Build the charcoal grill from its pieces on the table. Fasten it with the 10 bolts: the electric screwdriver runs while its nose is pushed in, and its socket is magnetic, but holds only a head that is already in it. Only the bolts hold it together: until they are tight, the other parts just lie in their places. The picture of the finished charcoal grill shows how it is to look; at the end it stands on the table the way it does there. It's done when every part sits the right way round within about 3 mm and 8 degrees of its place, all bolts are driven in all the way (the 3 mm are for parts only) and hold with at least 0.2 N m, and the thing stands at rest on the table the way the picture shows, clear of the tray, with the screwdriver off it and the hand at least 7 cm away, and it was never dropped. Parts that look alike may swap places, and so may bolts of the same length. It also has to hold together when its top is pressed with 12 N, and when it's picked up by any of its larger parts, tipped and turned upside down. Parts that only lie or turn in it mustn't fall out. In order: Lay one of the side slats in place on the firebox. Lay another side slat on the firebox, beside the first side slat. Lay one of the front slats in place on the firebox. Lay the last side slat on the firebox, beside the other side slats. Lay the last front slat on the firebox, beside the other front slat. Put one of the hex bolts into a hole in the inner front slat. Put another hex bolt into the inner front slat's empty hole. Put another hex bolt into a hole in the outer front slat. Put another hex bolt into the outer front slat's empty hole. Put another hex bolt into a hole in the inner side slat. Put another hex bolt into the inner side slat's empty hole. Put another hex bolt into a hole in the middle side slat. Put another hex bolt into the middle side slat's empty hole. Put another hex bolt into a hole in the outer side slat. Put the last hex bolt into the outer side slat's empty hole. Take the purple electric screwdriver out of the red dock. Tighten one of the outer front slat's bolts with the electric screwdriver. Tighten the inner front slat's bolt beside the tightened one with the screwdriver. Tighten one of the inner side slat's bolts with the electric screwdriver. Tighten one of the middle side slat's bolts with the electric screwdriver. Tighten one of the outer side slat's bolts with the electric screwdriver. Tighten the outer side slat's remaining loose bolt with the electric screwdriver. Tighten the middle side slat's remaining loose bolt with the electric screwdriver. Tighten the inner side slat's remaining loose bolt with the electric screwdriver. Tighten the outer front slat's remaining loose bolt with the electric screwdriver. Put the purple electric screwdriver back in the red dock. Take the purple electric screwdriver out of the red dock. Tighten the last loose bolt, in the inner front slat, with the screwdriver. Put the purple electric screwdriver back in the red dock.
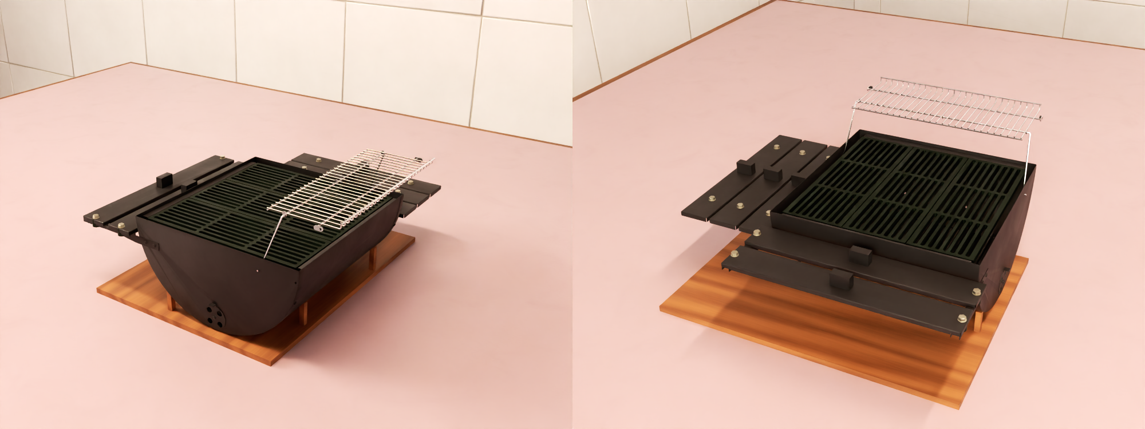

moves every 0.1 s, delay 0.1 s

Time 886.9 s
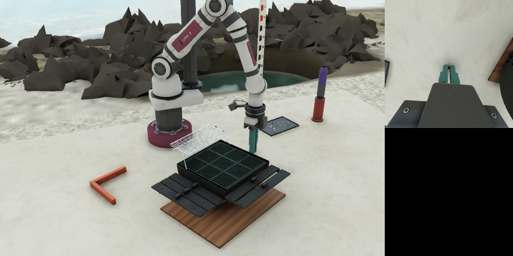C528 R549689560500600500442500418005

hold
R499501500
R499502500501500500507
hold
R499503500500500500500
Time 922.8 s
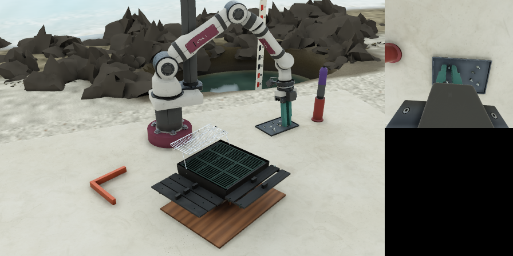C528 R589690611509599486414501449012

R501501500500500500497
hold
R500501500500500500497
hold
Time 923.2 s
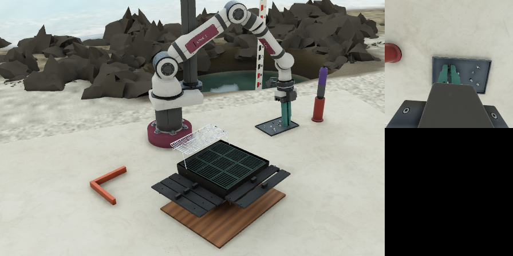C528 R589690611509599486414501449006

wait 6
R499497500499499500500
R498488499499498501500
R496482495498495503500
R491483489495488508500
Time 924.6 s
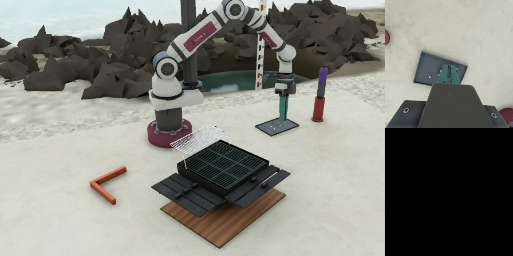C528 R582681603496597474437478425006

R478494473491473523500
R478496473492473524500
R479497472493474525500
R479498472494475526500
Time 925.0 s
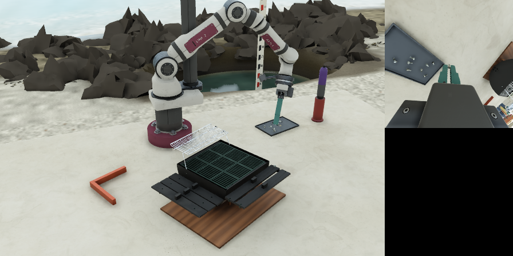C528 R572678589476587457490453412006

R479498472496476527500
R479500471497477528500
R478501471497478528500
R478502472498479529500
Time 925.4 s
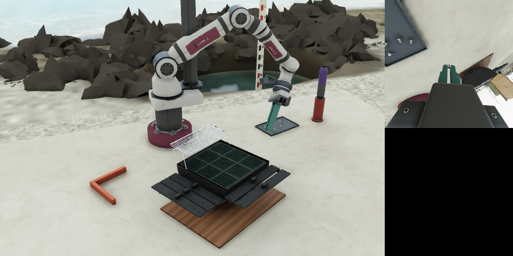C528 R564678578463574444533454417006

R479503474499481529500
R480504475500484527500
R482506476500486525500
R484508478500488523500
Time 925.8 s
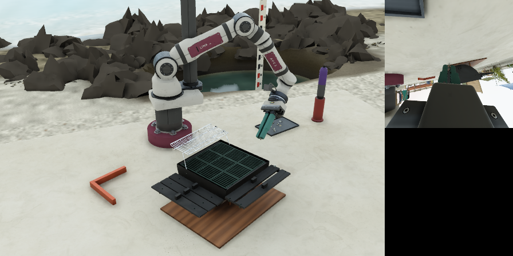C528 R555679567453557433568476431006

R486510482501490520500
R488511486501493516500
R492512491500496510500
R497513496500498505500
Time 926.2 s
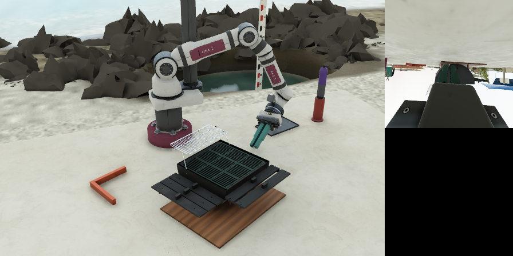C528 R549684560448544427581498441006

R500512499
R500508500
R500504500
R500503500
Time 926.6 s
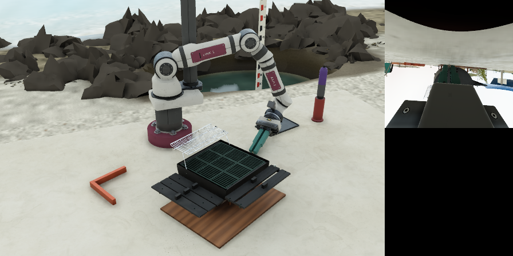C528 R549688559447542426581500442006

hold
R500502501
hold
hold
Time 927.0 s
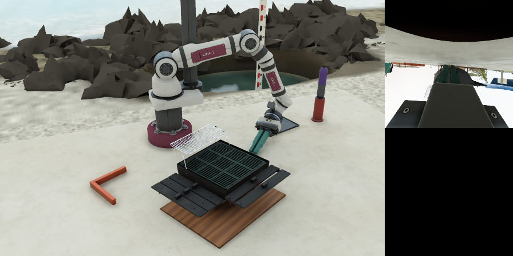C528 R549689559447542426581499442006

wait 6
R500502500501500500508
hold
hold
hold
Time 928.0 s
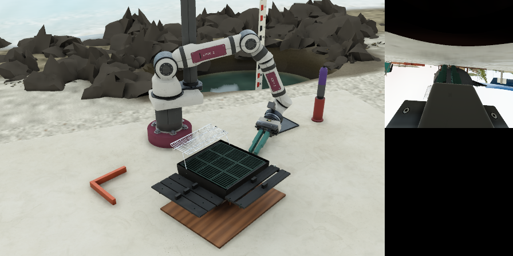C528 R549689559447542426581500442014

R500496501501501499500
R500488502501502497500
R501486502500506492500
R501489501500513486500
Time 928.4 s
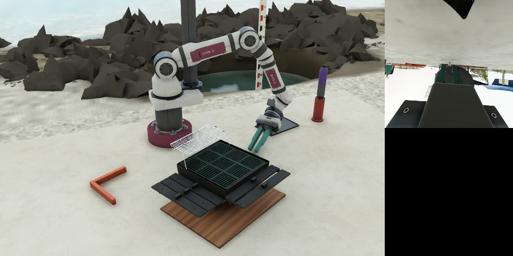C528 R549686560447545428580497440014

R500493500501520481500
R500494500501524478500
R500495500500527477500
R500496499499529477500
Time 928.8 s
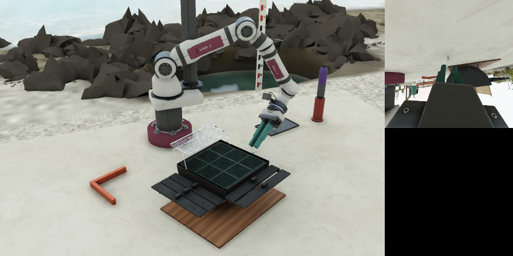C528 R549683560443562446554477419014

R500496499498530477500
R500497500497531478500
R500497500497532479500
R500497500497533480500
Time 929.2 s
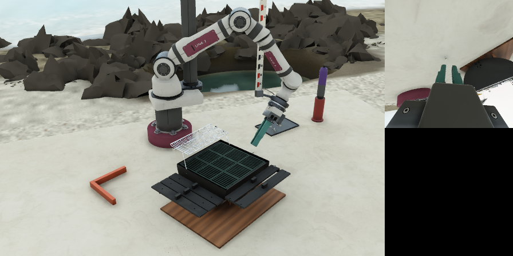C528 R549681560448580468501464407014

R500498500497534481500
R500498500497534481500
R500498500497535482500
R500498500497536483500
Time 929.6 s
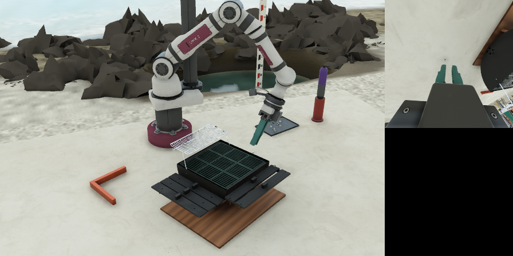C528 R549680560463592488445468423014

R500499500497534484500
R500500500498533485500
R500500500498531487500
R500500500498528489500
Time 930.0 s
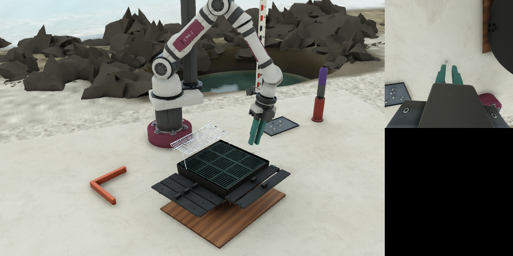C528 R549680560483598498409483463014

R499501500499524490500
R499502500499521492500
R500502500499518494500
R500503500500514495500
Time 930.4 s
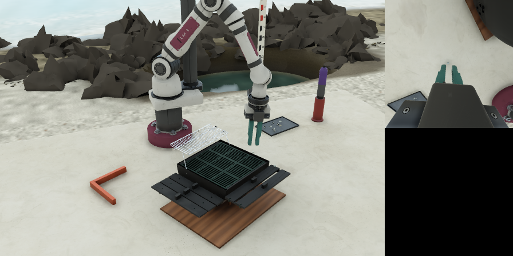C528 R549681560496600500400496498014

R500503500500509496500
hold
hold
R499500501500500500500
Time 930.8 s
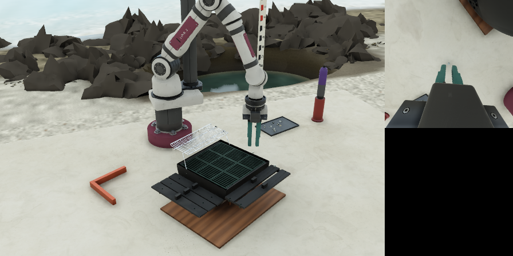C528 R549682560501600500400501510014

hold
R500500500
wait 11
R500504500
R501510500
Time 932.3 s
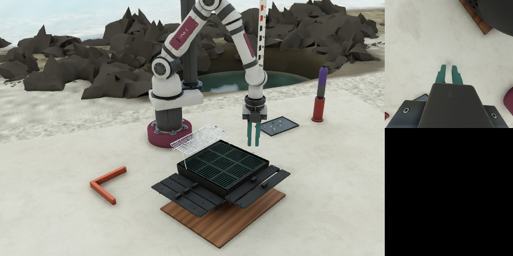C528 R549682560501600500400501510014

R501513500
R500512500
R500509500
R500506500
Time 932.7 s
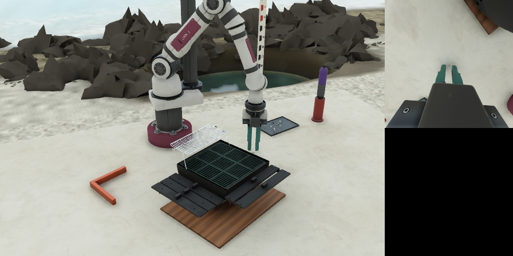C528 R549687560501600500400501510014

R500504500
R500502500
R500501500
R500501500
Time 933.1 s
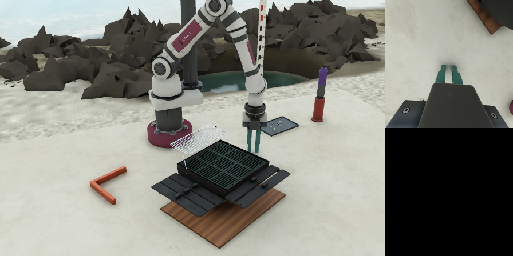C528 R549689560501600500400501510014

R500501500
hold
R500500500500500500497
hold
hold
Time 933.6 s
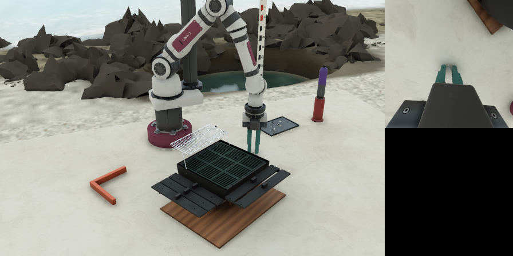C528 R549689560501600500400501510014

hold
R500500500500500500497
hold
R500500500500500500497
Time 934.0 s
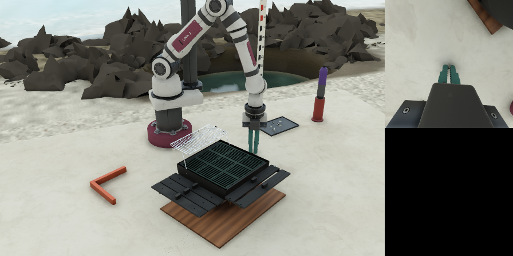C528 R549689560501600500400501510006

hold
hold
R500501500
hold
R500502500500500500507
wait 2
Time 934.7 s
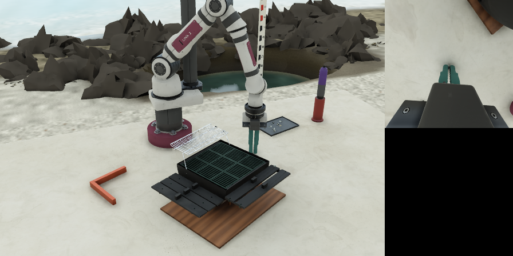C528 R549689560501600500400501510005

hold
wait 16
R500497500500500500504
R500488499500499500500
R498477495500496500500
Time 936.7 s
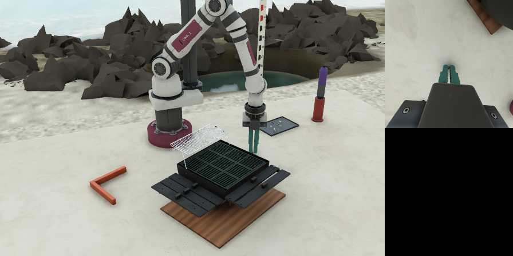C528 R549688560501600500400501509005

R496470490500491500500
R494467483500484501500
R492467475500477501500
R491470469500471501500
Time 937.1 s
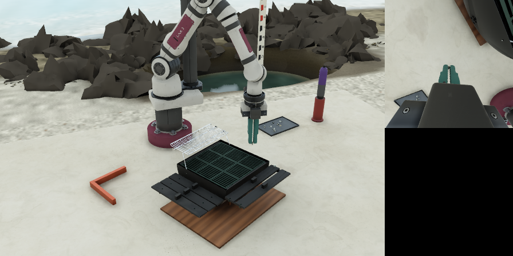C528 R547674554501600500400501491005

R490474466499468501500
R489477464499467501500
R488479462499466501500
R488481461499466501500
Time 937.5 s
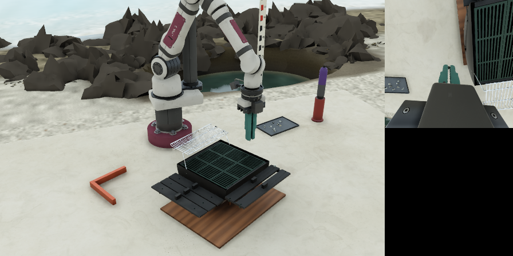C528 R543663540501600501416502446005

R489484460499465501500
R489486459499464501500
R488487459499464500500
R488489459499465500500
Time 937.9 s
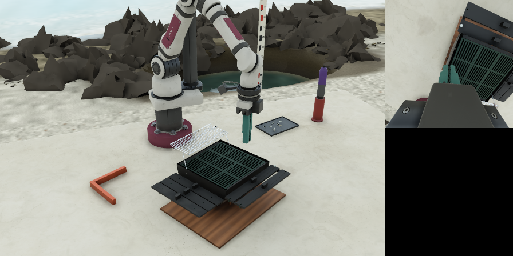C528 R538656522501600502455502411005

R487491459498464500500
R487493460499464500500
R487495461499464501500
R488496460498464500500
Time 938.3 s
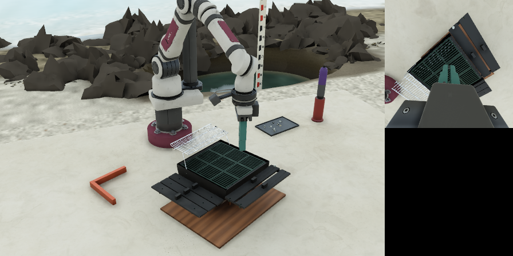C528 R532652505500600502507502400005

R487498459499464500500
R487500459499463500500
R488502460499464500500
R490505463498466500500
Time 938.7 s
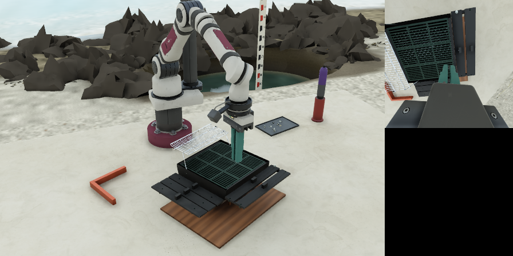C528 R527652488500600502558501419005

R491509466499469500500
R492513471499473500500
R493517476499478500500
R495520482499484500500
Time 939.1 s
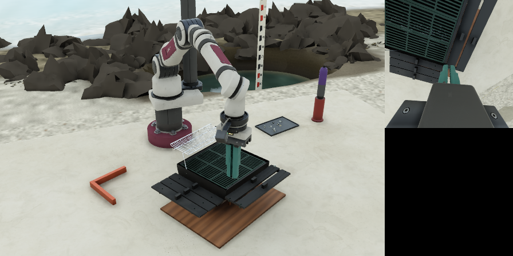C528 R523656474499600501587501451005

R497521488499490500500
R498518493499495499500
R499514497
R500510499
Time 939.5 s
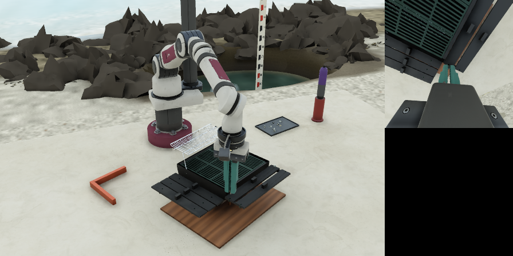C528 R522664470500600501593500463005

R500505500
hold
hold
hold
hold
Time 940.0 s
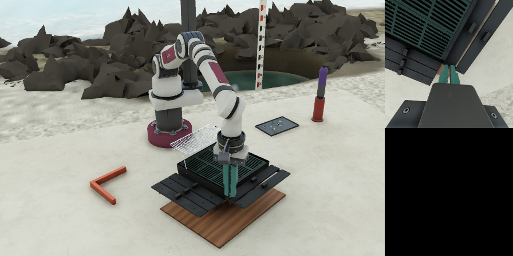C528 R522666470500600500593500462005

hold
R500500500500500500490
R500501500500497500500
R500501500500493500500
R500502500500491500500
R500503500500491500500
R500503501500492500500
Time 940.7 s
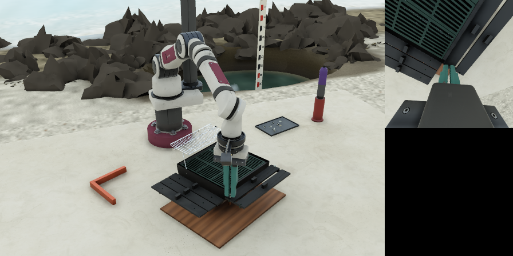C528 R522666470500600500596500471005

R500502501500493500500
R500502500500495500500
R500503500
R500503499
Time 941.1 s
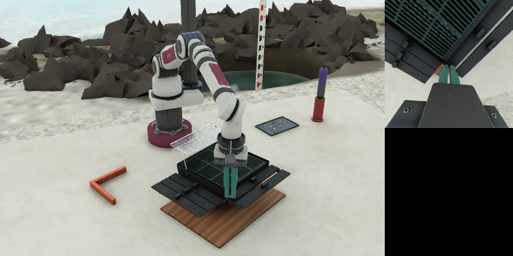C528 R522668470500600500598500481005

R500503499
hold
R500503501
R499503501
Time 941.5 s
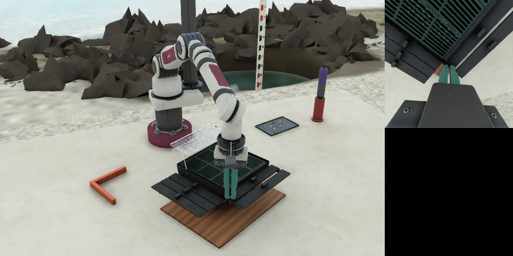C528 R522668469500600500598500481005

R499502500
hold
R501502501
hold
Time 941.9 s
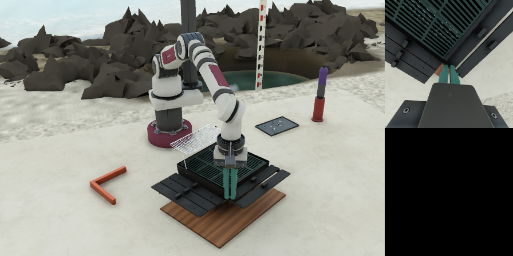C528 R522668469500600500598500481005

hold
R500502500
hold
R500502500500500500500
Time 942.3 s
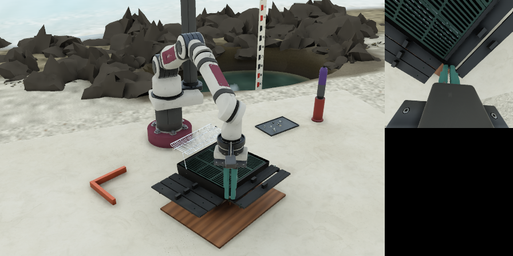C528 R522668469500600500598500481005

hold
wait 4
R500502500500512500500
R500502500500533500500
R500502500500547500500
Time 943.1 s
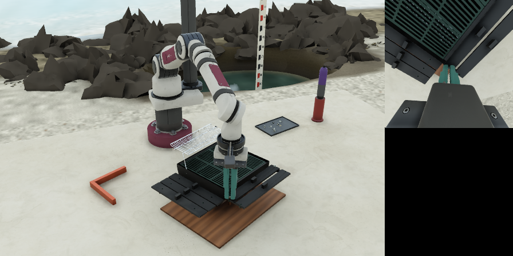C528 R522668469500600500597500474005

R500501500500552500500
R500501500500553500500
R500501500500553500500
R500501500500553500500
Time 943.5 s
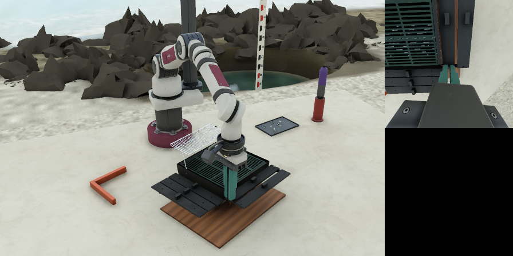C528 R521668470500600500553500415005

R500501500500553500500
R500501500500552500500
R500501500500553500500
R500501500500553500500
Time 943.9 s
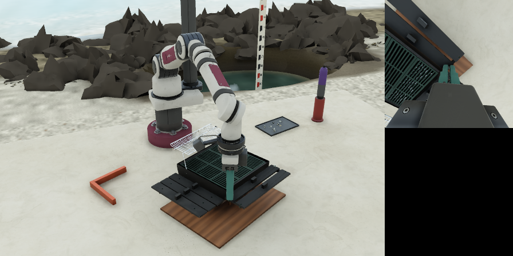C528 R521668470500600501477501403005

R500501500500553500500
R500502500500553500500
R501502500500553500500
R501501500500553500500
